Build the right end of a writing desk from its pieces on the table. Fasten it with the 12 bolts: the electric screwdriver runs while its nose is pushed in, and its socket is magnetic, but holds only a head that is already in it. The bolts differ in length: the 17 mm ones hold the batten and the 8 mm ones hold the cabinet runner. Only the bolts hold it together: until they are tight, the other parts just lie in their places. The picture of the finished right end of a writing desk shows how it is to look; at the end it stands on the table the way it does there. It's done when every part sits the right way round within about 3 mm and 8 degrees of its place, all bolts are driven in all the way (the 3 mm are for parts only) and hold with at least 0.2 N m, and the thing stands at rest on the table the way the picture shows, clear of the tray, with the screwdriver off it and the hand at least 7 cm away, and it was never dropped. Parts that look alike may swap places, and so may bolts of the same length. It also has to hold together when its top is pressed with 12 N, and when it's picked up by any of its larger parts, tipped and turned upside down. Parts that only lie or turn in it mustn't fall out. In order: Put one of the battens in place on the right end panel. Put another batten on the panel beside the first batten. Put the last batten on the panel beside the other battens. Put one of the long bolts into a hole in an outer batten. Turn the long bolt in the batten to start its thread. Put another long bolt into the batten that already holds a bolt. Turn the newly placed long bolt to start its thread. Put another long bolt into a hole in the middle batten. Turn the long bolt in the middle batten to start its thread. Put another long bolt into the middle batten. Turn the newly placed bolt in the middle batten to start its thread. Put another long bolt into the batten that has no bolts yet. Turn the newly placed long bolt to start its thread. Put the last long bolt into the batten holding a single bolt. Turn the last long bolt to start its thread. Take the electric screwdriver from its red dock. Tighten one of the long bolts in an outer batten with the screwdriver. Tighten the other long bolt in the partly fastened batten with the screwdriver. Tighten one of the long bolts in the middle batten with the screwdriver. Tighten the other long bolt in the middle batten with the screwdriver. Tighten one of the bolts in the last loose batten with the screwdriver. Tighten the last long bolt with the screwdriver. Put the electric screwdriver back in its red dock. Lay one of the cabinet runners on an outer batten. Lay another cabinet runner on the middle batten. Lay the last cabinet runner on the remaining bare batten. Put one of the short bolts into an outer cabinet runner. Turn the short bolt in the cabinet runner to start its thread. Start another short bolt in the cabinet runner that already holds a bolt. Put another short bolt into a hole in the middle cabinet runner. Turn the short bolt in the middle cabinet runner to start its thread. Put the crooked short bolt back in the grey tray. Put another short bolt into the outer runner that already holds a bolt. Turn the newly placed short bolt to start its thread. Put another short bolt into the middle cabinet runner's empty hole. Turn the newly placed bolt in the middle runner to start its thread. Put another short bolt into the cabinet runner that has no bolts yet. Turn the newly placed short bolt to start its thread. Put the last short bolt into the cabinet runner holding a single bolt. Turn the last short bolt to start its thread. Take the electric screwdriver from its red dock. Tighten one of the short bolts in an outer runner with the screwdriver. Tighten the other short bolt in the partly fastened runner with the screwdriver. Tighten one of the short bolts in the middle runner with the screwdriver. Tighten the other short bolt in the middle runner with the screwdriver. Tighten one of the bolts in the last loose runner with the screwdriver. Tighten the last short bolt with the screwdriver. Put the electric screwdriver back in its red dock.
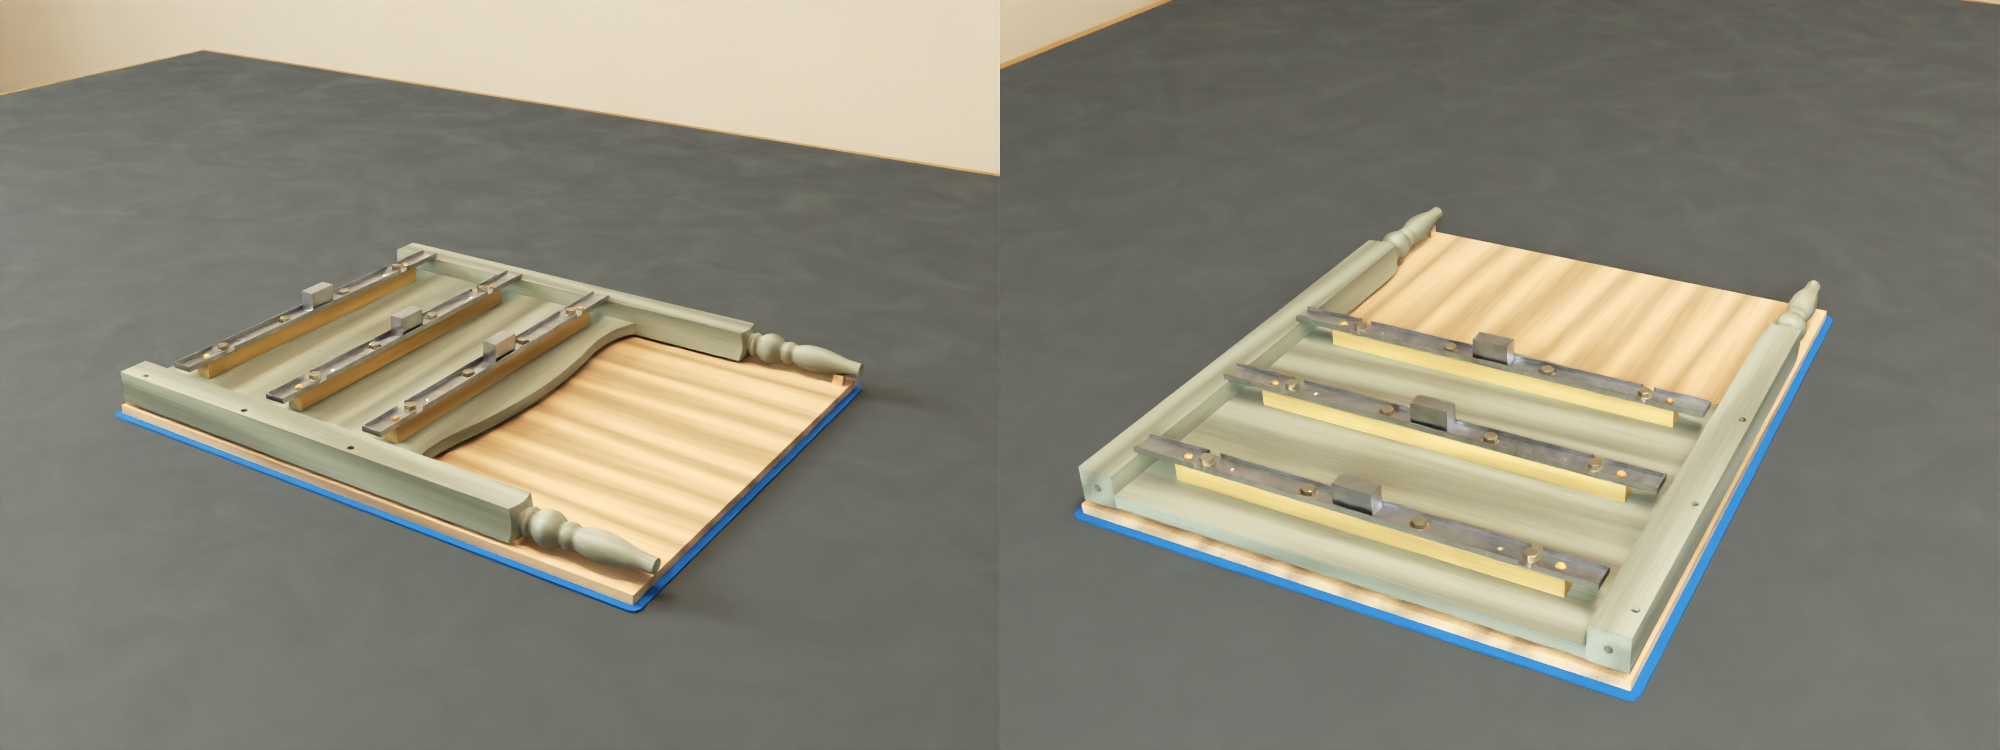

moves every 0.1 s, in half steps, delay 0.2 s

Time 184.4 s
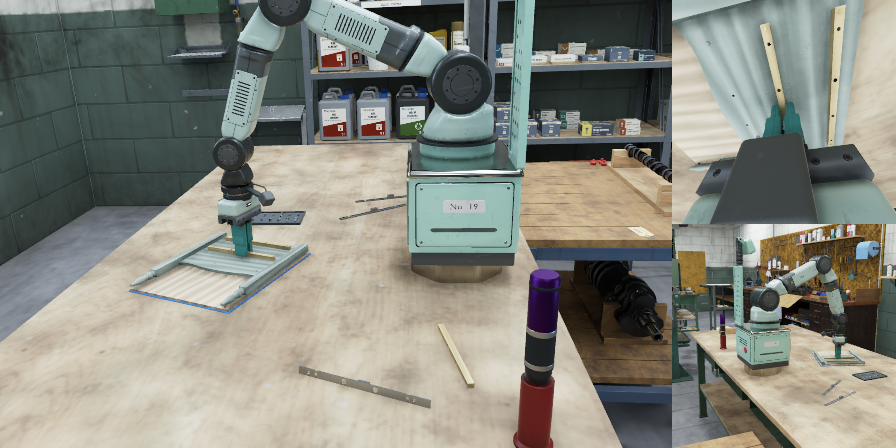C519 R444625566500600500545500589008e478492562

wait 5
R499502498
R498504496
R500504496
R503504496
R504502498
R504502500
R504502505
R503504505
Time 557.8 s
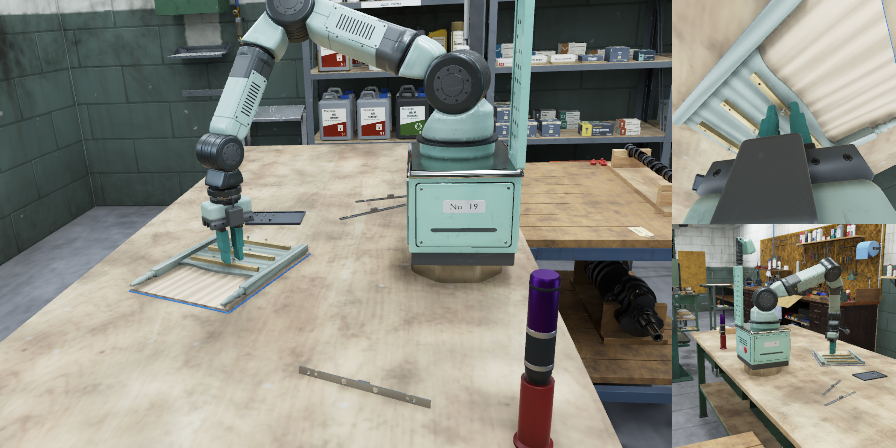C519 R440621550500600500426501432019e479499583

R500500500500482500500
hold
hold
hold
hold
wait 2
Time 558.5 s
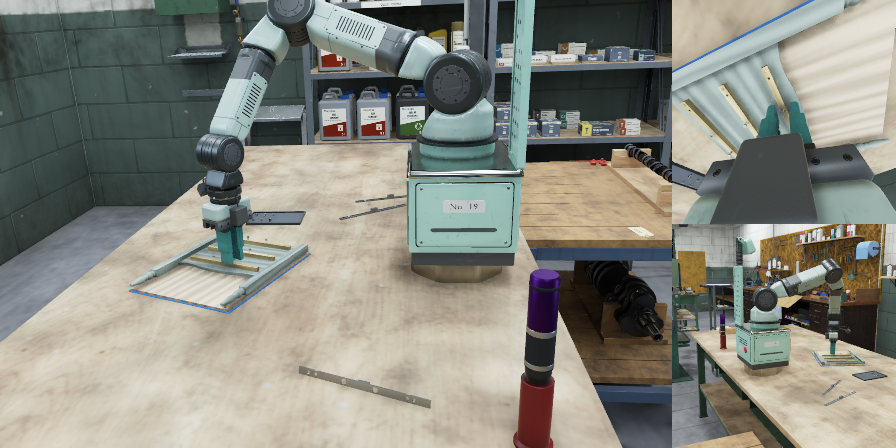C519 R440622550500600500438500421019e479500585

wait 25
R500500500500500500495
hold
R500500500500500500495
hold
R500500500500500500497
hold
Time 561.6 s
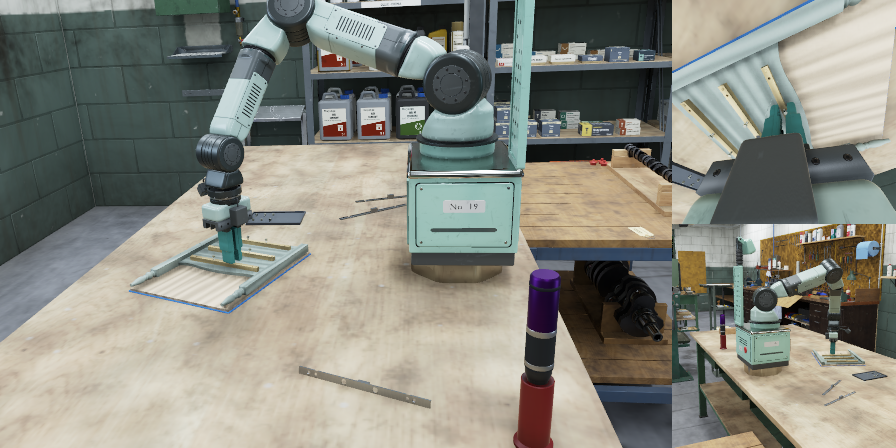C519 R440622550500600500438500421007e479500585

R500500500500500500497
hold
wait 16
R498500501500500500509
hold
hold
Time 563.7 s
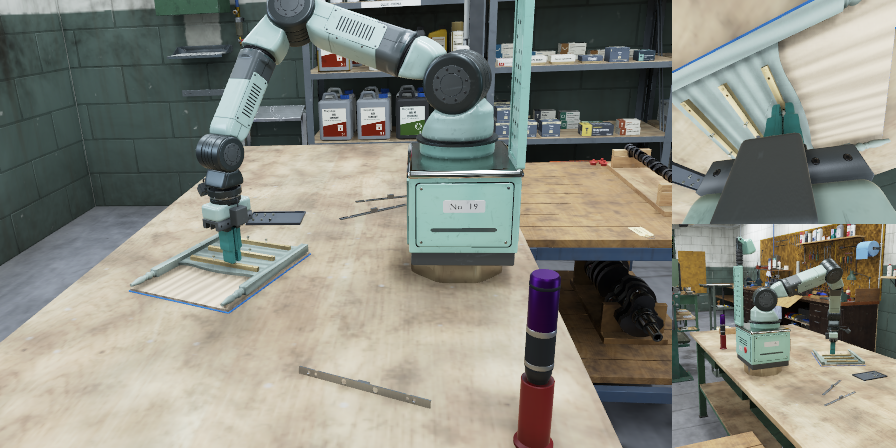C519 R440622550501600500438501421006e479500585

hold
hold
hold
hold
hold
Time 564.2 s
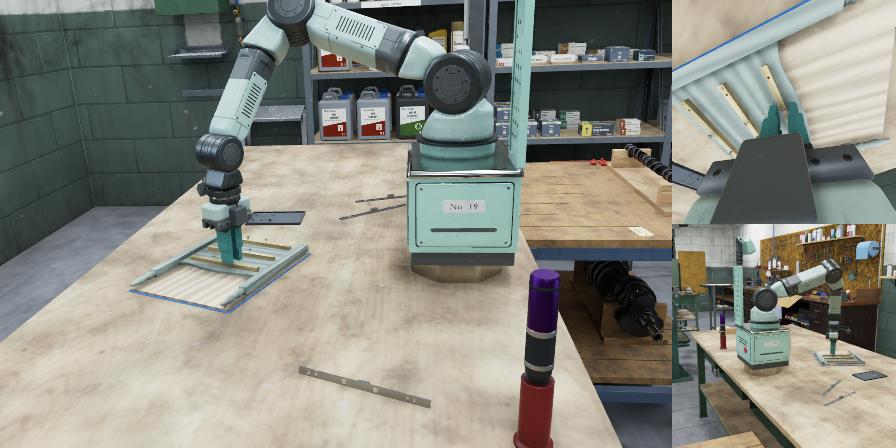C519 R440622550500600500438500421015e479500585

hold
hold
hold
hold
hold
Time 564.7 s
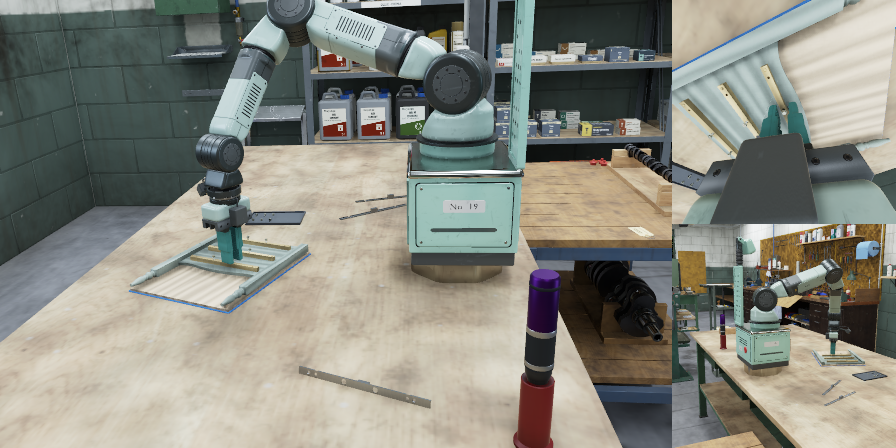C519 R440622550500600500438500421015e479500585

hold
hold
hold
hold
hold
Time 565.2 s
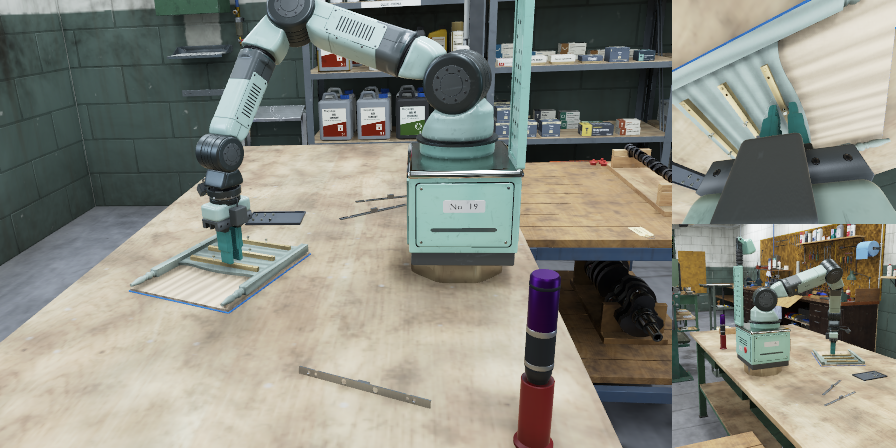C519 R440622550500600500438500421015e479500585

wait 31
R501500502
hold
hold
hold
hold
hold
R500500500500500500495
hold
hold
R500500500500500500497
